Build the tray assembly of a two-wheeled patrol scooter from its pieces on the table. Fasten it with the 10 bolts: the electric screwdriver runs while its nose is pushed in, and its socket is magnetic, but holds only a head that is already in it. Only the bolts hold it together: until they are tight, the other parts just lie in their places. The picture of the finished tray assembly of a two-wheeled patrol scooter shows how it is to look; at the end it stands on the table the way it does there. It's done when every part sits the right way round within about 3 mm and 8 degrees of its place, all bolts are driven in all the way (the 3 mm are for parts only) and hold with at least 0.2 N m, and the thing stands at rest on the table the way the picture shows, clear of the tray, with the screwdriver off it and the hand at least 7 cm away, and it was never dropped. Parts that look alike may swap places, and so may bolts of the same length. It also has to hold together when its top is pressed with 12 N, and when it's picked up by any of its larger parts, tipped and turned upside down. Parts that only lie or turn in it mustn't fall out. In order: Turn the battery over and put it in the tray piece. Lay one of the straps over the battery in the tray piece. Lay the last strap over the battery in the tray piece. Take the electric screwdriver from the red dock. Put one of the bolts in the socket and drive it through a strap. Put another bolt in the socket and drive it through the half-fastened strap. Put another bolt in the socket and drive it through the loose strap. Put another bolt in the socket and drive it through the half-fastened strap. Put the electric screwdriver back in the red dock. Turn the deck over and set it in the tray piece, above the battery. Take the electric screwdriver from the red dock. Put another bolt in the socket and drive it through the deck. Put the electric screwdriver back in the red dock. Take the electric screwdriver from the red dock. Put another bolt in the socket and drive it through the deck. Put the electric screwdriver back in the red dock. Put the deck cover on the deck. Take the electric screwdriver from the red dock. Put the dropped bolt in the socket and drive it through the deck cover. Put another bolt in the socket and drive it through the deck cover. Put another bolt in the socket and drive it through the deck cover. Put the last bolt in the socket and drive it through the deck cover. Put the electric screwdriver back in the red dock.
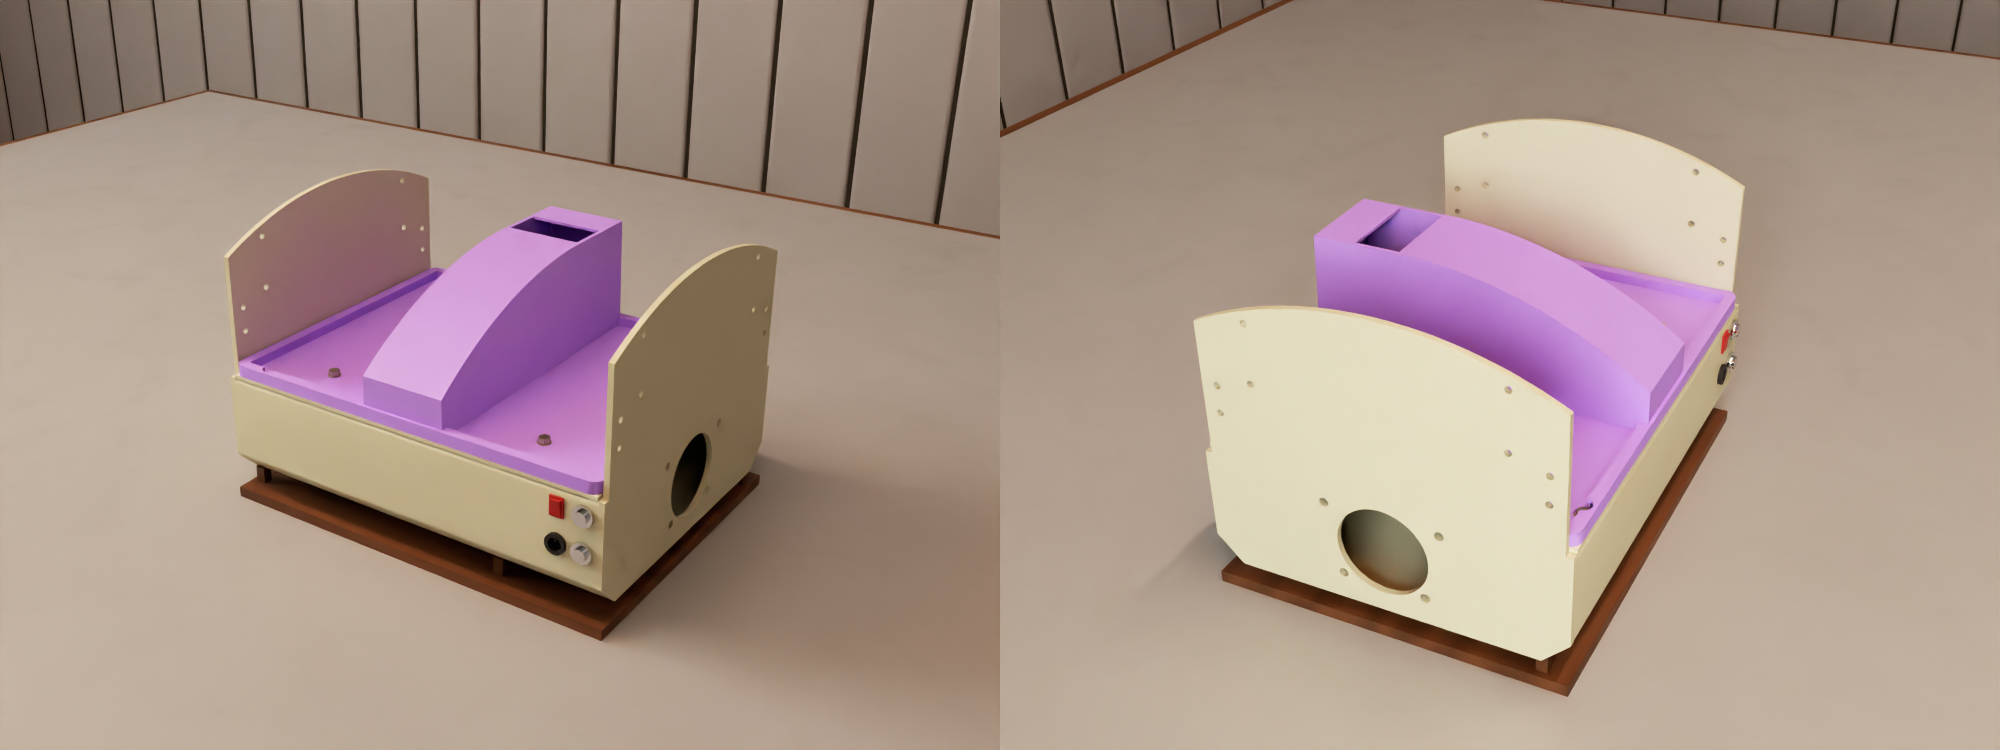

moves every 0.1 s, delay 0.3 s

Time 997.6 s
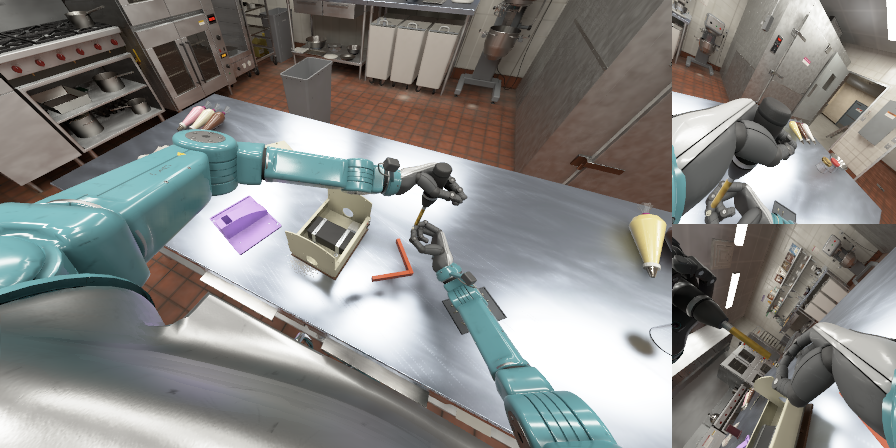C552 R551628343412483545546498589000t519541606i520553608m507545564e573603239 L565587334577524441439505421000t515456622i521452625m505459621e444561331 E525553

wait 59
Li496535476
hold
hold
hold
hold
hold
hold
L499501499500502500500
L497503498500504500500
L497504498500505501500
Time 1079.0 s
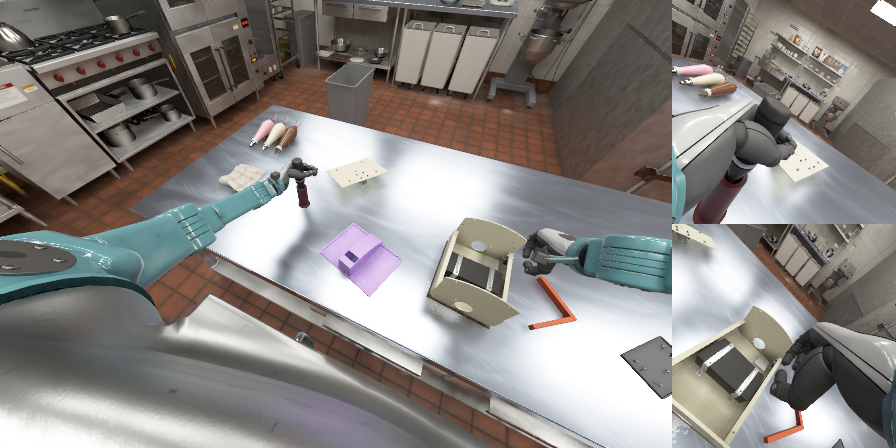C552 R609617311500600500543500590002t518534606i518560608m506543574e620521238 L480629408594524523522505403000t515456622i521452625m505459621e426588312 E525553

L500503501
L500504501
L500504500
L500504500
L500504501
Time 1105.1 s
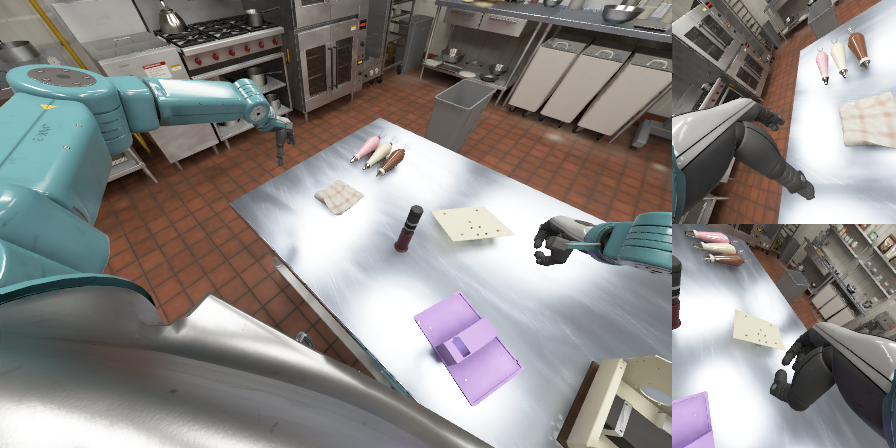C552 R608607311500600500543500590002t518534606i518560608m506543574e621518233 L460607406500600500482500402096t515510624i522396625m504396625e412538327 E525553

Le495512500
Re501508495 L500499500e495513500
Re501510494 Le495514500
Re502512494 Le495515501
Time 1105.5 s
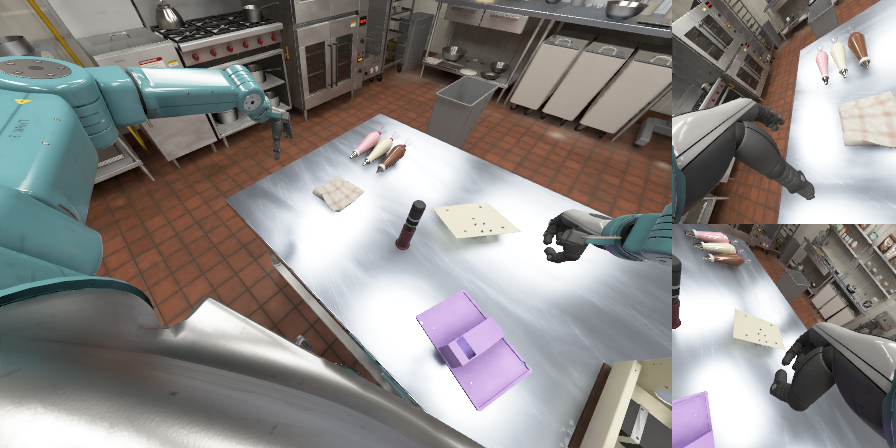C552 R608599309500600501543500590002t518534606i518560608m506543574e621514228 L459599404500600500482500402096t515510624i522396625m504396625e409535325 E525553

Re501512494 Le496515501
Re501512494 Le496515501
Re501512495 Le497515501
R500500500e501511495 L500500500e497514501
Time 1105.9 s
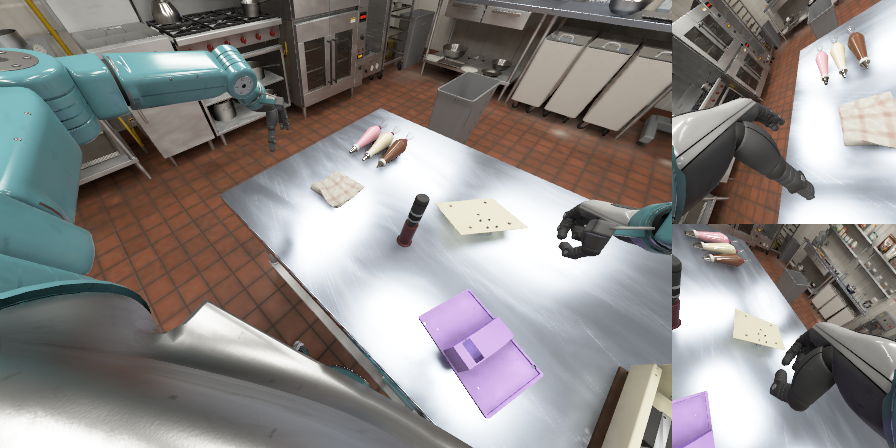C552 R606591307500600500543500590002t518534606i518560608m506543574e621509223 L458591401500600500482500402096t515510624i522396625m504396625e406532323 E525553

Re501510496 L500500500e498512501
R500501500
Re501508498 L500501500e499508501
R500501500
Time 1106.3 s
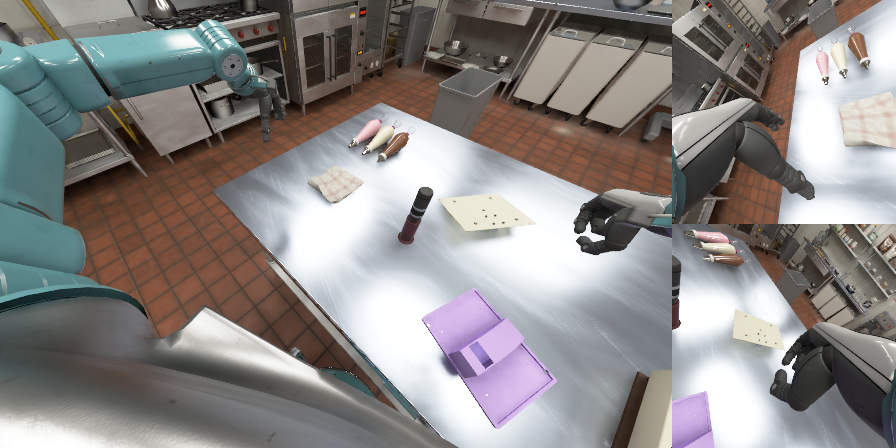C552 R605582304500600500543500590002t518534606i518560608m506543574e620506218 L456582399500600500482500402096t515510624i522396625m504396625e403530320 E525553

hold
hold
hold
hold
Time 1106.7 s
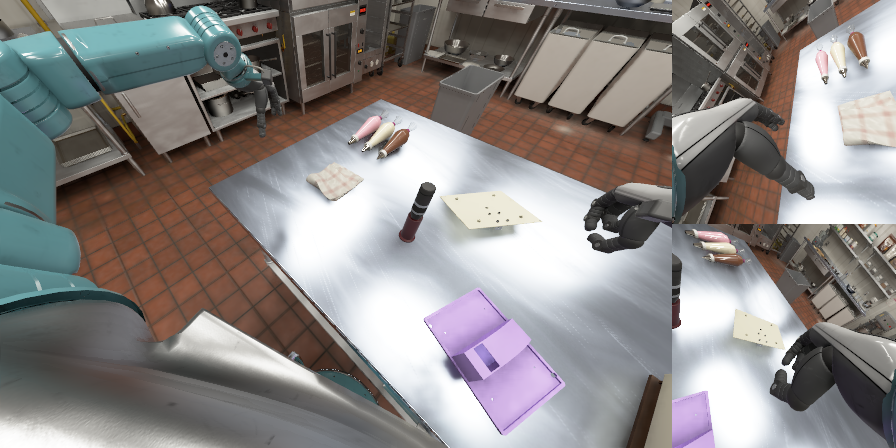C552 R604577302500600500543500590002t518534606i518560608m506543574e619504215 L455578397500600499482499402096t515510624i522396625m504396625e401529319 E525553

hold
hold
hold
hold
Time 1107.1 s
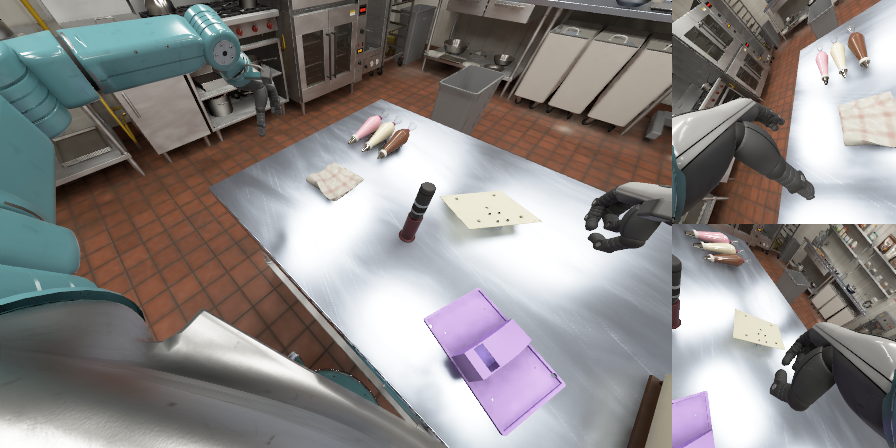C552 R604577302500600500543500590002t518534606i518560608m506543574e619504215 L455577397500600500482500402096t515510624i522396625m504396625e401528319 E525553

E498499
E481494
E452486
E418476
E393469
E384466
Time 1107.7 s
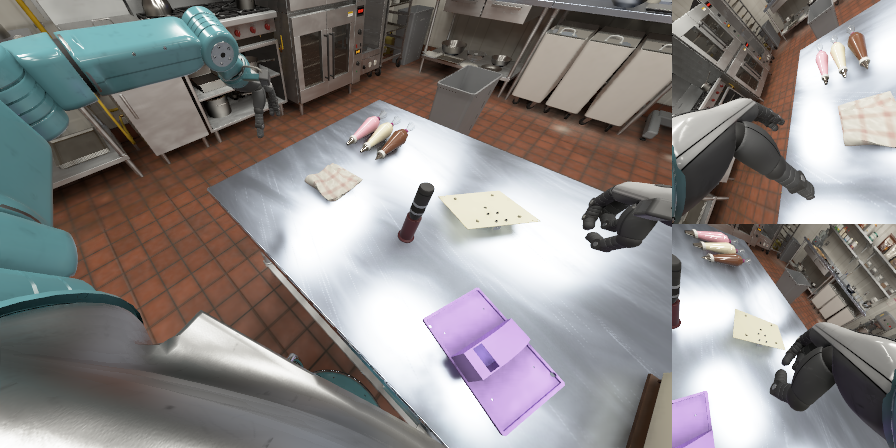C552 R603578304500600500541500591002t518534606i518560608m506543574e620505218 L452578396500600500484500401096t515510624i522396625m504396625e400529317 E524552

E393469
E419476
hold
hold
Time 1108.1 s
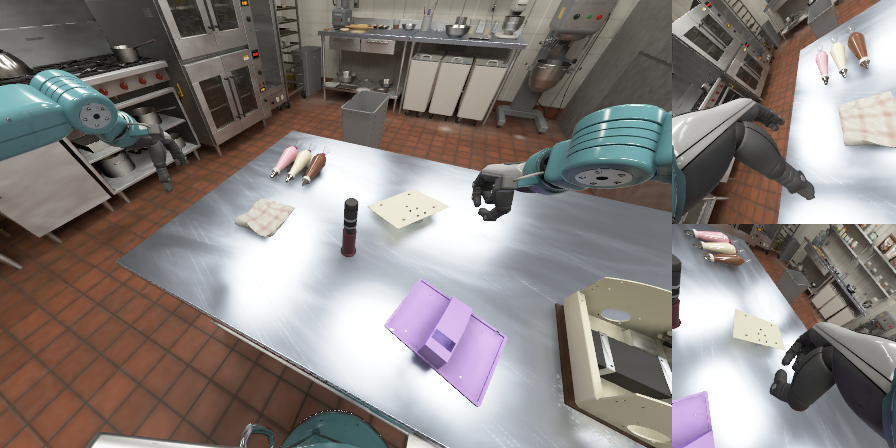C545 R566580338500600500502500600002t518534606i518560608m506543574e615507265 L391580363500600500524500403096t515510624i522396625m504396625e374531269 E501546

hold
hold
hold
hold
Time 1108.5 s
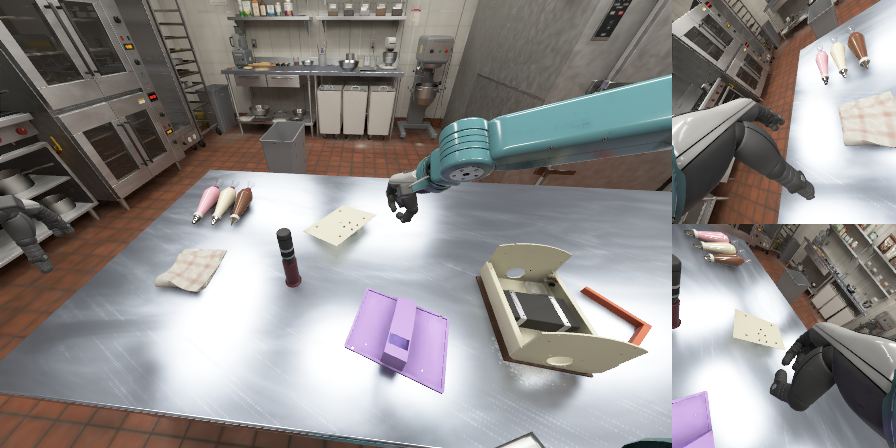C540 R534581351500600500474500597002t518534606i518560608m506543574e601508295 L359582327500600500550500413096t515510624i522396625m504396625e368533233 E485541

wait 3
Ri500500501
Rt500494507i499507509m500500508
Rt500479517i498523517m499507527
Rt499464517i501537515m498532546
Rt499465509i503533506m498554540
Rt498475500i505518499m500549521
Rt498487498i503508498m501530504
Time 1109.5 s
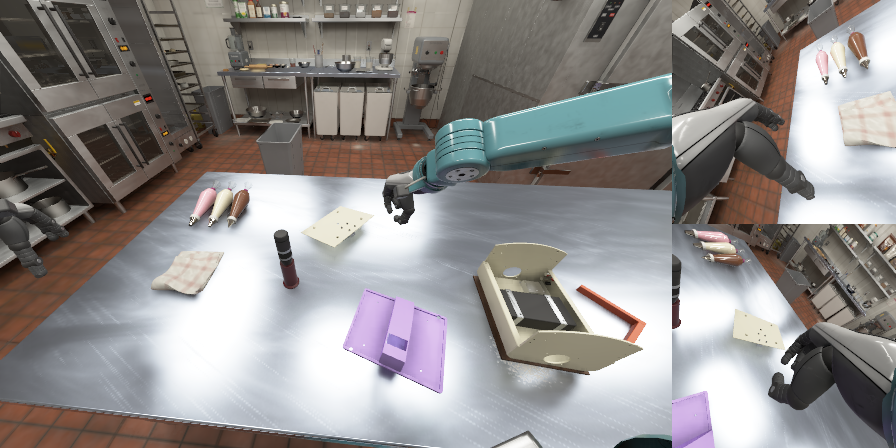C540 R533582352500600500474500596015t518527615i517570619m506543585e601509296 L358582326500600500550500413096t515510624i522396625m504396625e368533232 E484541

Rm500516500
Rm500508500
hold
hold
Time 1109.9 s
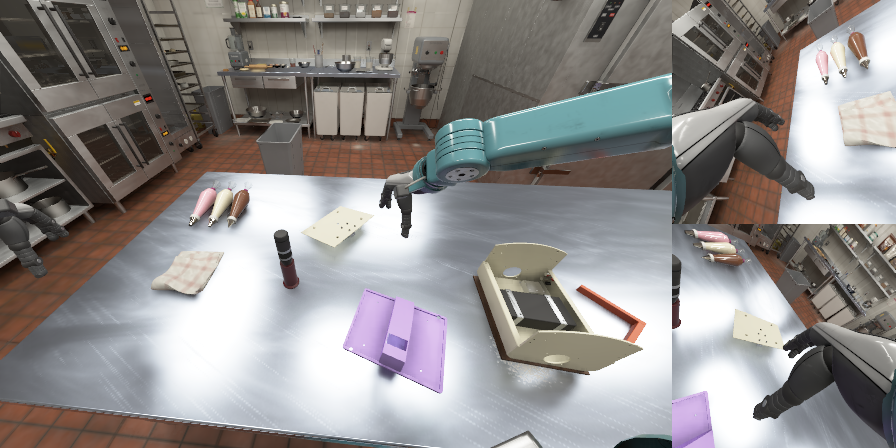C540 R533582352500600500474500596095t516490624i521601626m504598625e601509296 L358582326500600500550500413096t515510624i522396625m504396625e368533232 E484541

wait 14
R499499502501499499500
R499497505502497496500
R498494508503494494500e495499504
R497492512505492492500
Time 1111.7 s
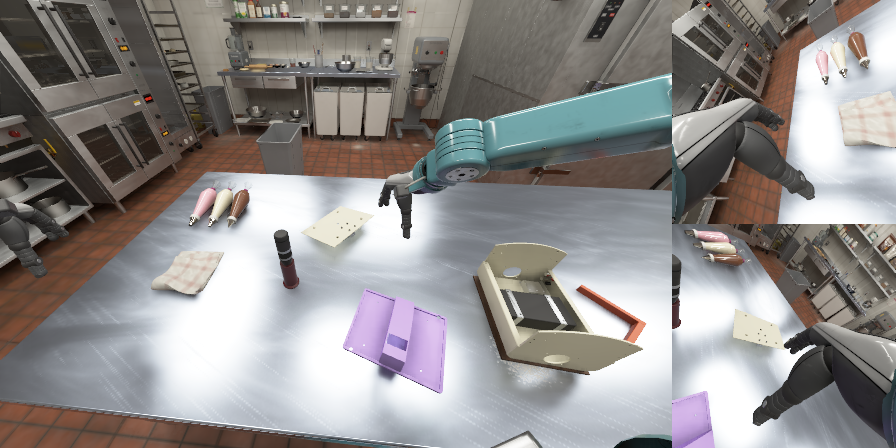C540 R533581352500600500474500596096t515488623i521605624m504606625e601509296 L358582326500600500550500413096t515510624i522396625m504396625e368533232 E484541

R497490515506490489500e491500507
R495488517507488486500e489501508
R493484519507486484500e486500509
R491482520508484482500e484500510
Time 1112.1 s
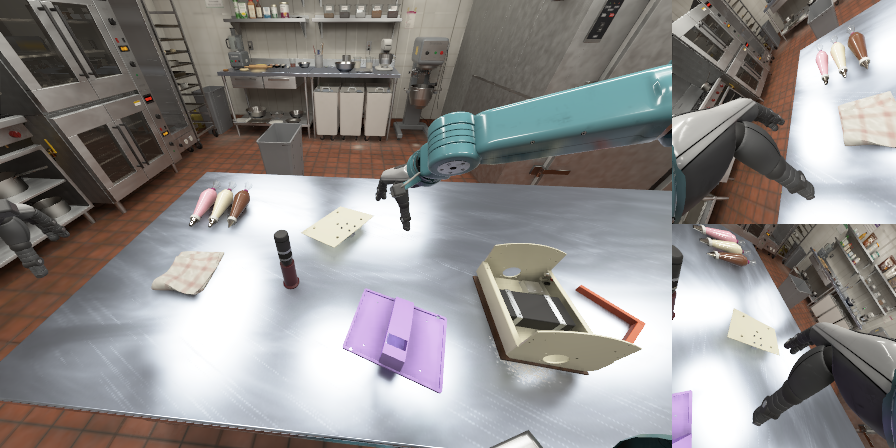C540 R532579356510599507464497593096t515488623i521605624m504606625e598508297 L358582327500600500550500413096t515510624i522396625m504396625e368533232 E484541

R489479521508483481500e482500511
R487478522508482480500e480502512
R484477521507481478500e478503513
R482477520507480477500e476504513
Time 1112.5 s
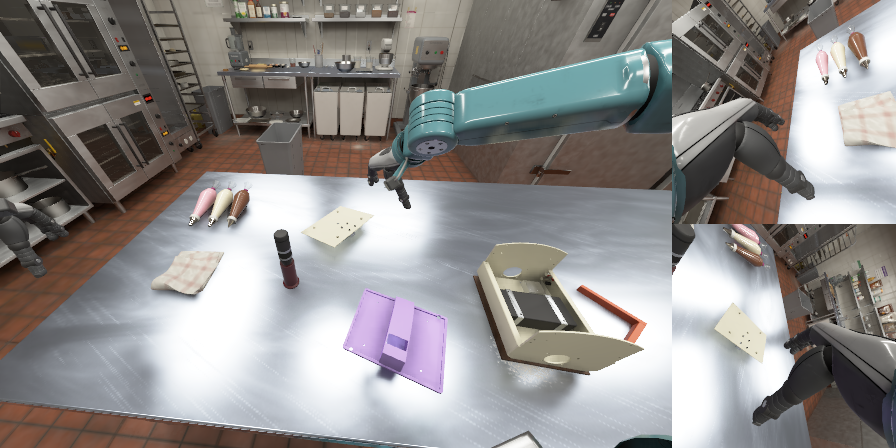C540 R530571365531593521444499583096t515488623i521605624m504606625e593508301 L358581326500600500550500413096t515510624i522396625m504396625e368532232 E484541

R480476518506480476500e475505513
R479477516504480476500e473507513
R478478515503479476500e473509512
R477481512501479476500e473511511
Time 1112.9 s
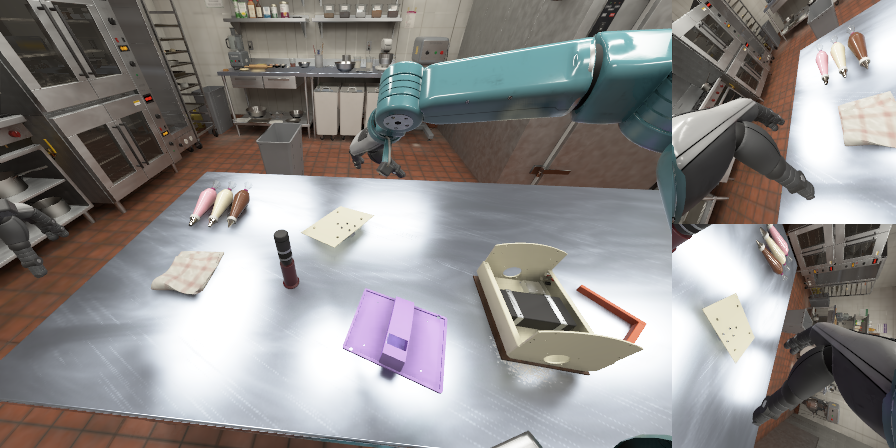C540 R524561375550576542425514565096t515488623i521605624m504606625e583509307 L358582326500600500550500413096t515510624i522396625m504396625e368532232 E484541

R477482510500479476500e472511510
R478486508498478477500e472512509
R479491506496478478500e473514508
R479495504494478480500e473515507
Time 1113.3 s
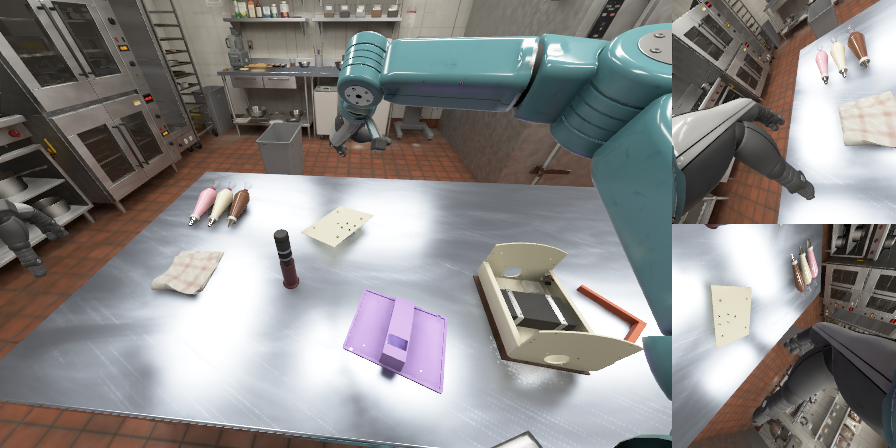C540 R514551381558556560418541541096t515488623i521605624m504606625e572513312 L358582326500600500550500413096t515510624i522396625m504396625e368533232 E484541

R480498502493478481500e474515506 Le501496500
R481503501492479482500e475516505
R483505499491479484500e476514502 Le501494501
R485513498489479486500e478517502
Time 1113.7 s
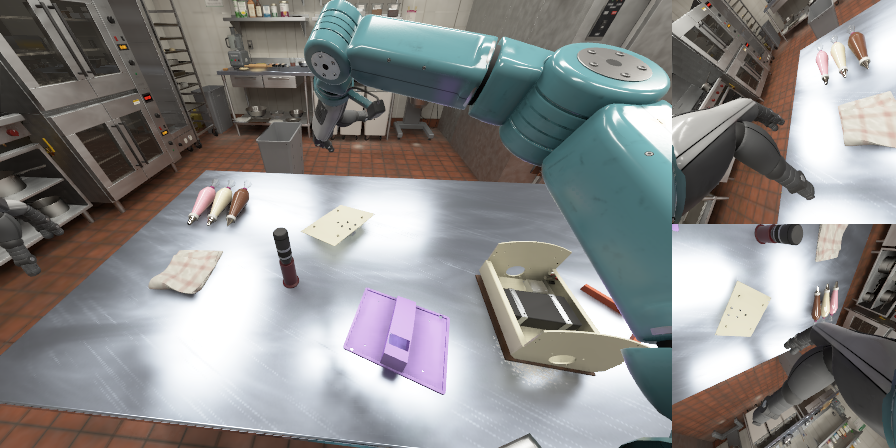C540 R505544383551544574427567511096t515488623i521605624m504606625e560515314 L359579325500600500550499414096t515510624i522396625m504396625e368531231 E484541

R485511498490479488500e481513500
R487516496490480489500e482515501
R488517496490482491500
R489514496491484493500e486511499
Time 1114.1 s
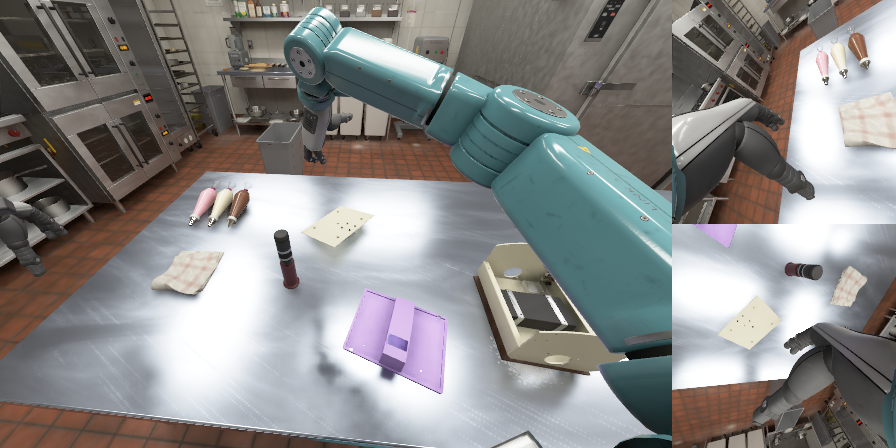C540 R497550384536545581445581479096t515488623i521605624m504606625e549525317 L358582327500600500550500413096t515510624i522396625m504396625e368532232 E484541

R491511494492486495500
R493512494493488496500e490509498
R494512496494490497500
R495509498495493498500
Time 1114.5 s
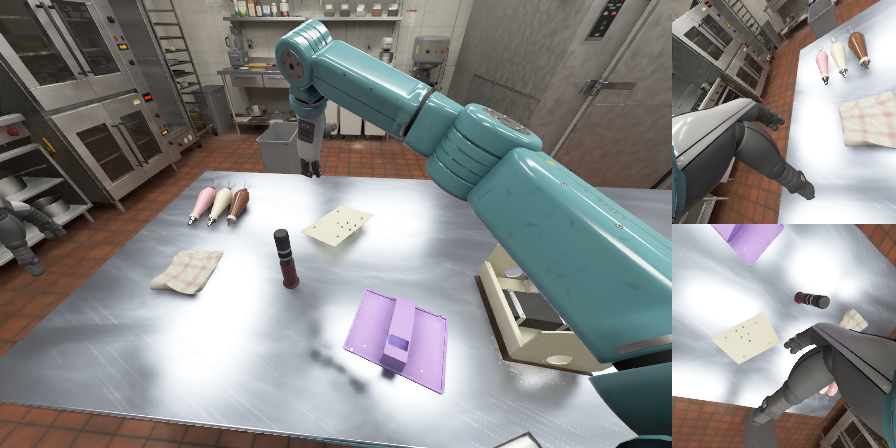C540 R492556382520554582464582455096t515488623i521605624m504606625e543530317 L358581326500600500550500413096t515510624i522396625m504396625e368532232 E484541

R498504498497496499500
hold
hold
hold
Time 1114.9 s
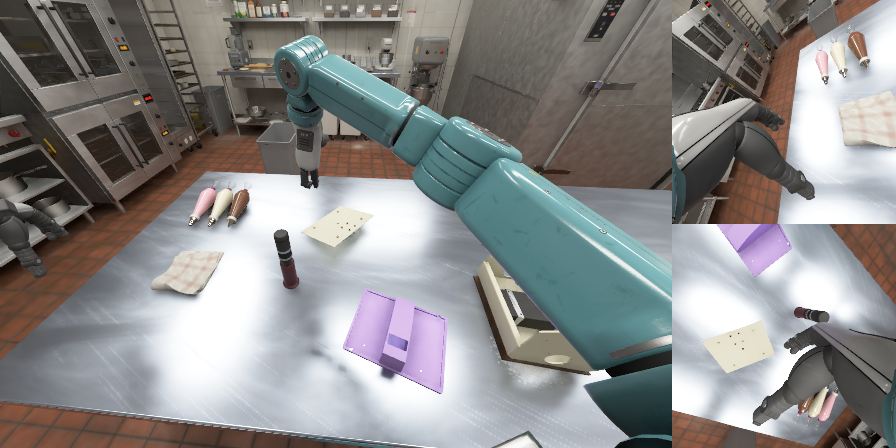C540 R489561380512560579474579444096t515488623i521605624m504606625e539532316 L358582326500600500550500413096t515510624i522396625m504396625e368532232 E484541

R500500500
L500500500
hold
hold
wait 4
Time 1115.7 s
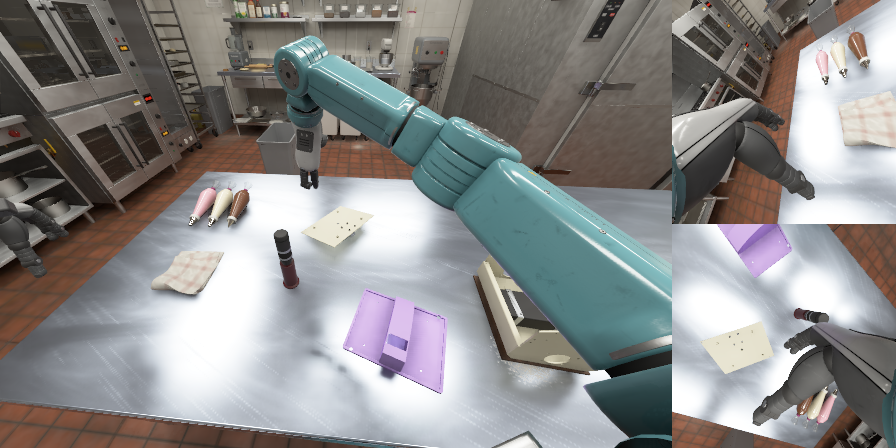C540 R489561380512560579474579444096t515488623i521605624m504606625e539533317 L358581326500600500550500413096t515510624i522396625m504396625e368532232 E484541

R500507500
R501518499
R501530500
R501540500
R500545499
R499547498
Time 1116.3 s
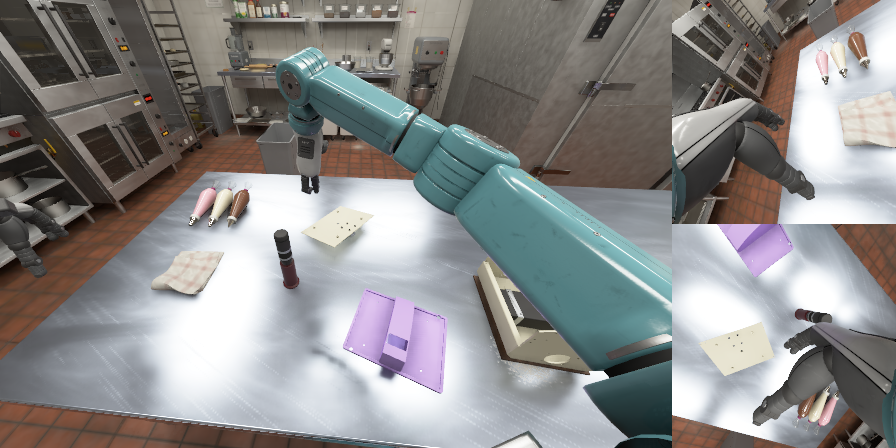C540 R489566380512560579474579444096t515488623i521605624m504606625e540535317 L358581326500600500550500413096t515510624i522396625m504396625e368532232 E484541

R498548498
R499547499
R500548501
R500549502i500499500
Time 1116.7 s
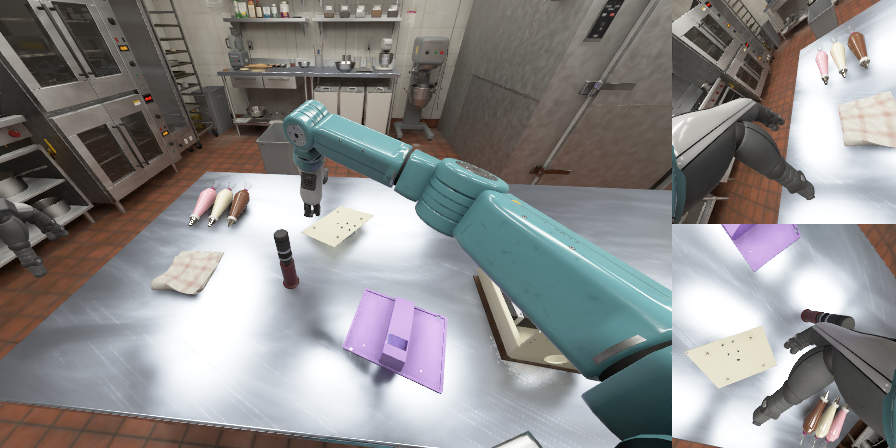C540 R489586380512560579474579444096t515488623i521605624m504606625e543546318 L358581326500600500550500413096t515510624i522396625m504396625e368532232 E484541

R499548501t500506501i500494501m500494500
R499545500501499500500t500511502i500489501m500489500
R499537499t500514501i500486501m500489500
R500526499t500513500i500488500m500488500
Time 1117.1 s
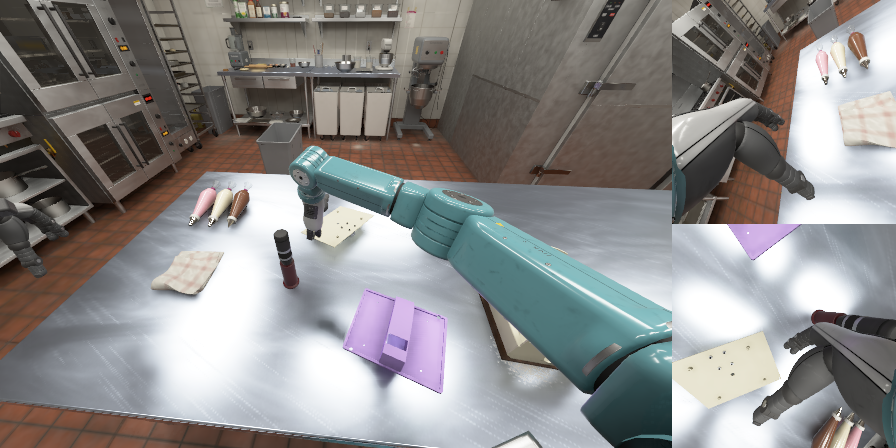C540 R489607380512560579474579444096t515488623i521604625m504606625e543557316 L358581326500600500550500413096t515510624i522396625m504396625e368532232 E484541

R500514499t500510500i500489500m500488500
R500506500t500511500i500490500m500488500
Rt500512500i500489500m500488500
Rt500510500i500489500m500488500
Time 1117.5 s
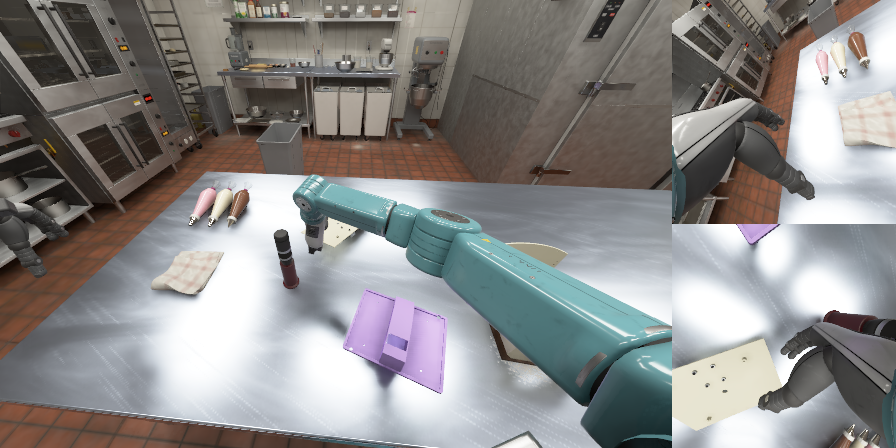C540 R489621380511560580475579444070t515504625i521588626m504591625e541564314 L358581326500600500550500413096t515510624i522396625m504396625e368532232 E484541

Rt500509500i500495500m500495500
Rt500502500i500496500m500495500
Rt500503500
Rt500503499i500495499m500497499
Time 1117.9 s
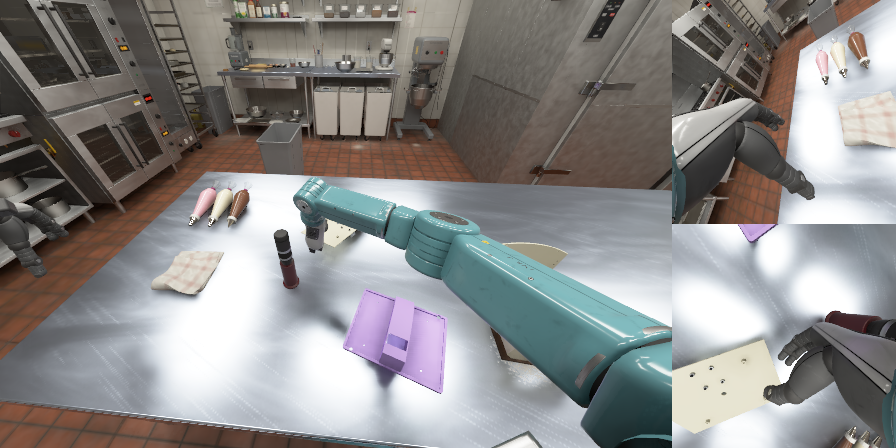C540 R488621380511560580475579444043t515517625i521575626m504576626e541565314 L358581326500600500550500413096t515510624i522396625m504396625e368532232 E484541

Rt501513497i500491498m500495498
Rt500501500i500501500m499500500
Rm500501501
Rm500502501
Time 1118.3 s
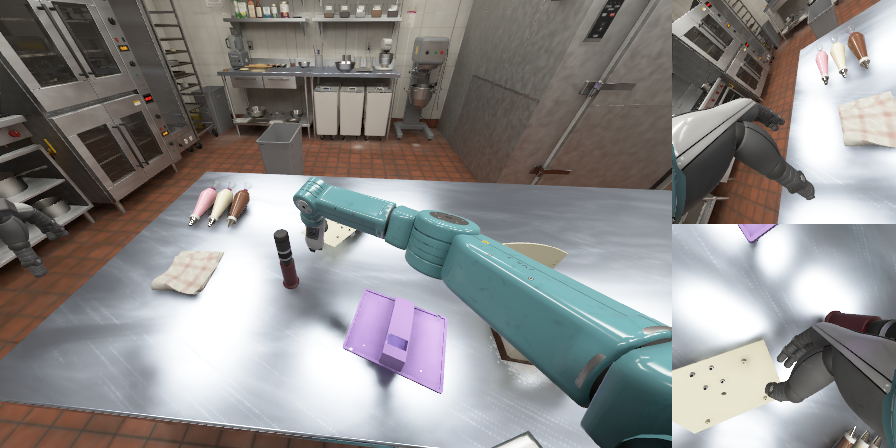C540 R488621380511560580475579444034t515522624i521570625m504572625e541565314 L358581326500600500550500413096t515510624i522396625m504396625e368532232 E484541

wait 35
R500501500
R502508500
R503517501
R504522502499500500500
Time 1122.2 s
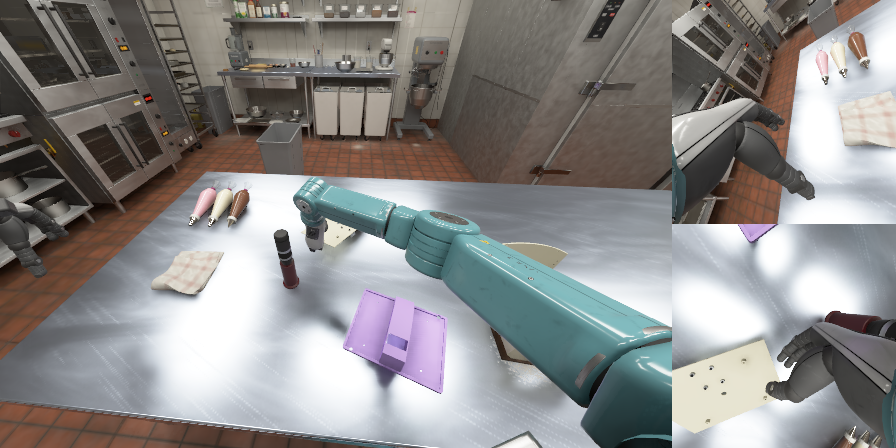C540 R488621380511560580475579444035t515522624i521572625m504572625e541565314 L358581326500600500550500413096t515510624i522396625m504396625e368532232 E484541

R504521503
R505515505
R506509507
R508505509
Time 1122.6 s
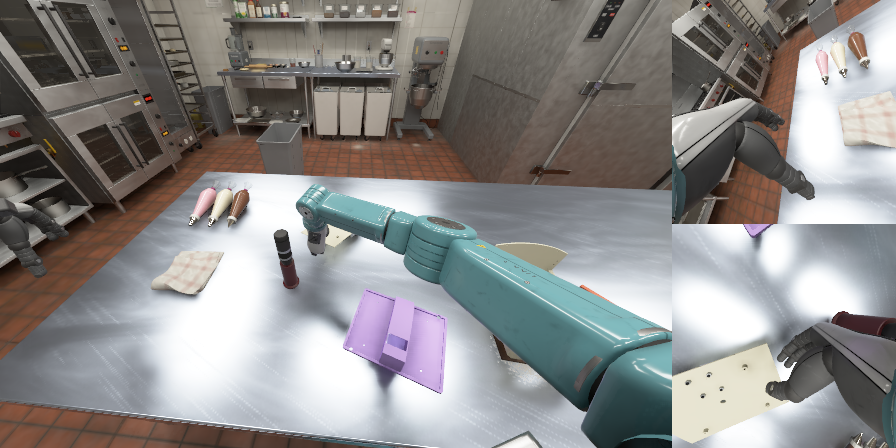C540 R490627381511560579475579444035t515522624i521572625m504572625e540567313 L358581326500600500550500413096t515510624i522396625m504396625e368532232 E484541

R509502510
R510500510
R510500510
R510500509
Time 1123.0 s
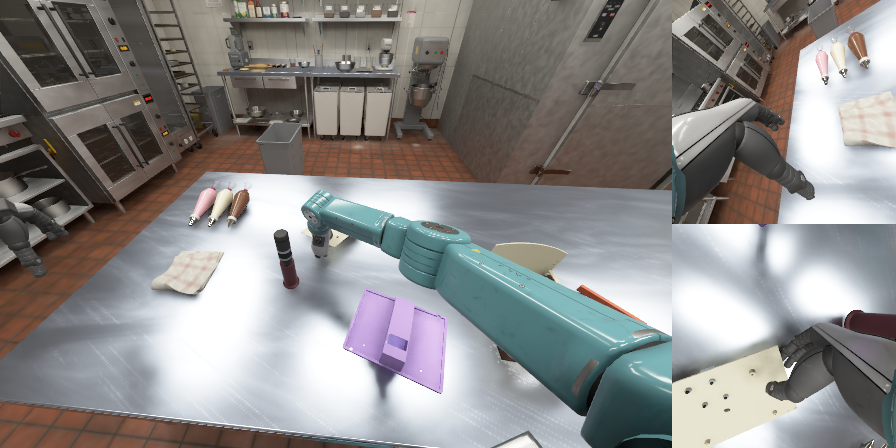C540 R492632383511560579475579444035t515522624i521572625m504572625e538568312 L358581326500600500550500413096t515510624i522396625m504396625e368532232 E484541

R508500508
R505500505
hold
hold
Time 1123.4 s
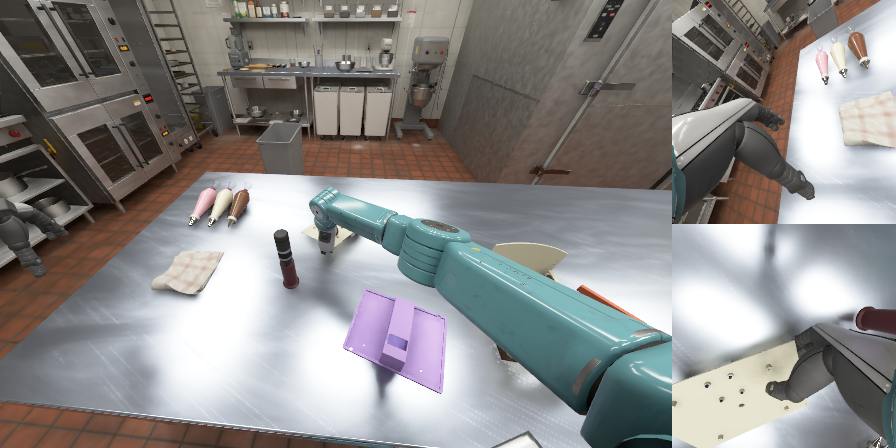C540 R496632388511560579475579444035t515522624i521572625m504572625e538567312 L358581326500600500550500413096t515510624i522396625m504396625e368532232 E484541

hold
Ri500499500
hold
Rt500503500m500498500
Rt500506500i500499500m500495500
Ri500499500m500495500
Rt500505500i500499500m500495500
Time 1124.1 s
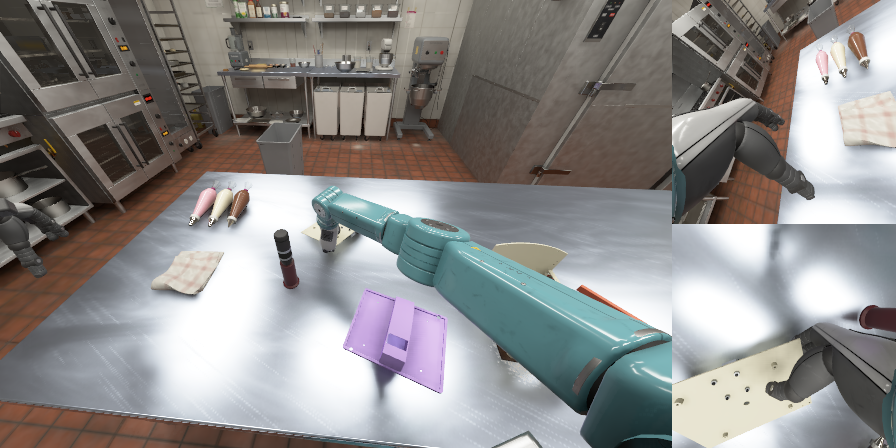C540 R498632389511560579475579444036t515522624i521573625m504572625e537567312 L358581326500600500550500413096t515510624i522396625m504396625e368532232 E484541

Rt500504500i500499500m500495500
Rt500504500m500495500
Rt500504500m500495500
Rt500504500m500500499
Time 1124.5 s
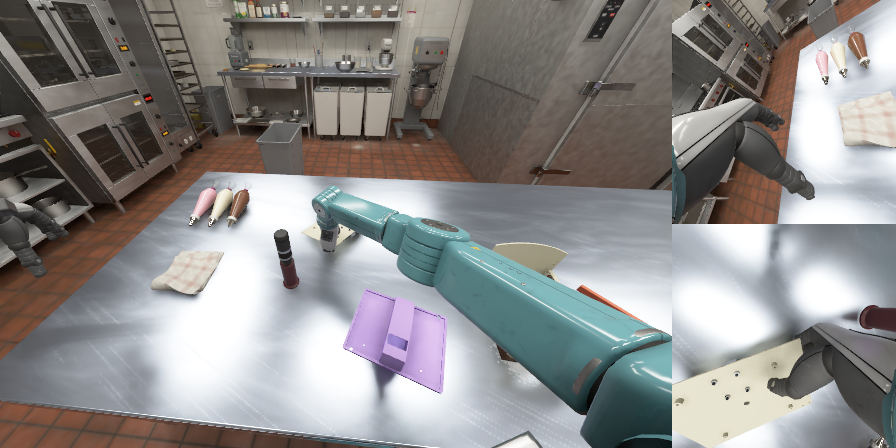C540 R498632389511560579475579444027t515528624i521573625m504566625e537567312 L358581326500600500550500413096t515510624i522396625m504396625e368532232 E484541

Rt500504500m500500499
Rt500504500
Rt500504500
Rt500504500
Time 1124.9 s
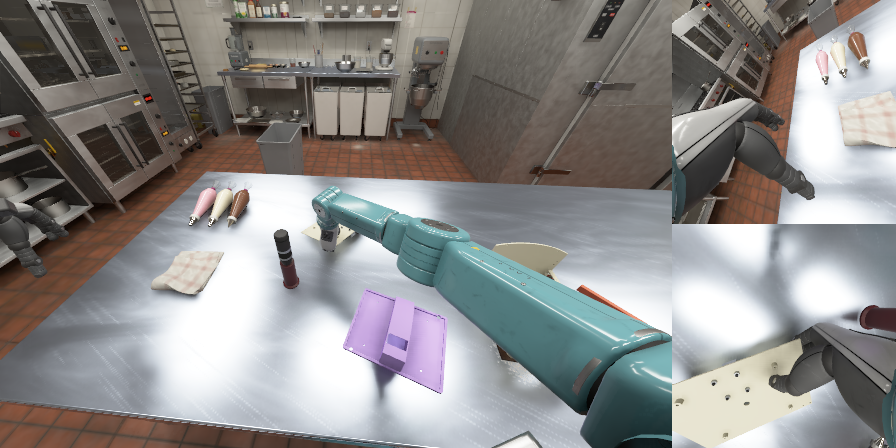C540 R498632389511560579475579444021t516533625i521573625m504564625e537567312 L358581326500600500550500413096t515510624i522396625m504396625e368532232 E484541

Rt499504500
Rt499504500
Rt500504500
Rt500501499i500498500
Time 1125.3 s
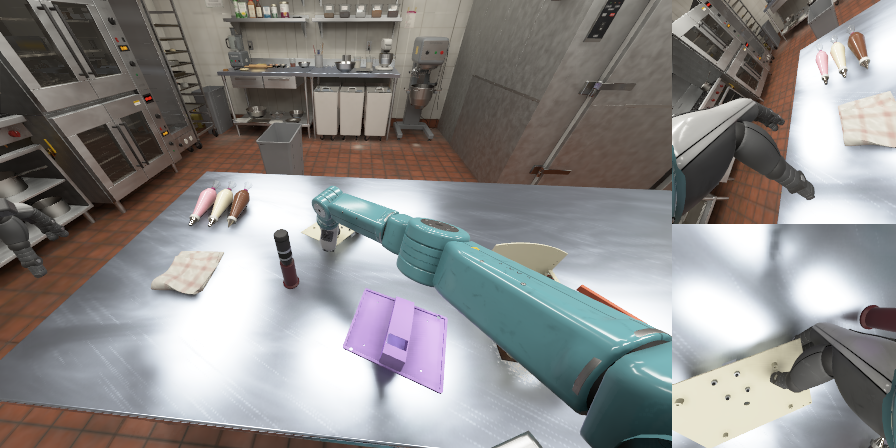C540 R498632389511560579475579444016t516538625i521573625m504564625e537567312 L358581326500600500550500413096t515510624i522396625m504396625e368532232 E484541

Rt501506497i500494499m500497499
Rt502513494i500490498m500495498
Rt502516493i500488497m500493497
hold
Ri500495499
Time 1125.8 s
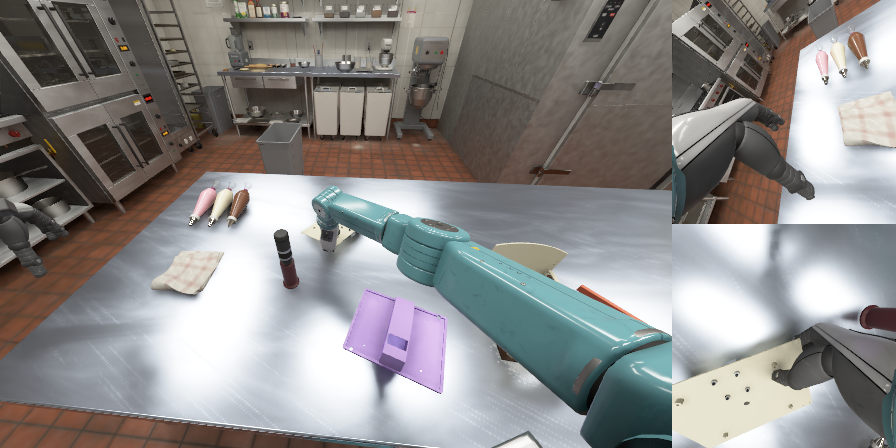C540 R498632389511560579475579444011t515542624i521572625m504564625e537567312 L358581326500600500550500413096t515510624i522396625m504396625e368532232 E484541

Ri500498500
Rm500494498
Ri500497500
hold
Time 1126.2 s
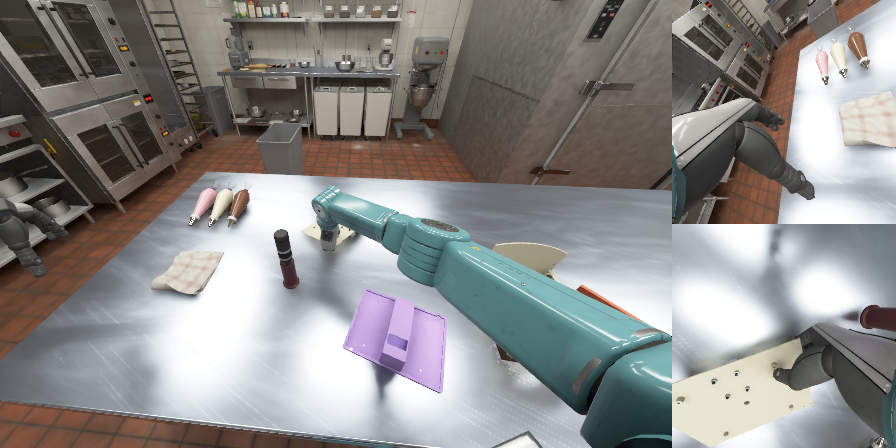C540 R498632389512560580475579444004t515544622i521565623m504562625e537567312 L358581326500600500550500413096t515510624i522396625m504396625e368532232 E484541

hold
hold
hold
hold
hold
hold
hold
hold
hold
Rm500494497
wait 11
Rm501493497
hold
hold
hold
hold
hold
Rt502513495
hold
hold
hold
hold
R499497500
R496488498
R492477495
R490469492t502512495i500496500m500492497
R491466490i500496499
